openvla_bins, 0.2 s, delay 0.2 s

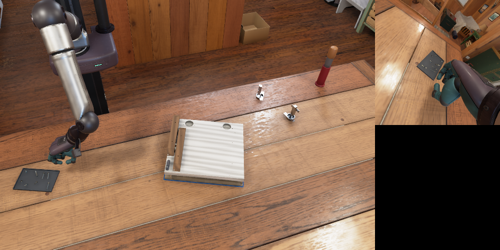R -459 145 1228, -6 68 73, -100 2 -10, 3, tips 17 34 106, 18 60 108, 7 43 74, -10 40 66, -21 39 59. Base. Camera 1087, 1 -68 -74

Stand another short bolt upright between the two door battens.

113 134 128 127 147 149 7 128 128 128 128 128 128 128 128 128 128 128 128 128 128 128 128 128 128
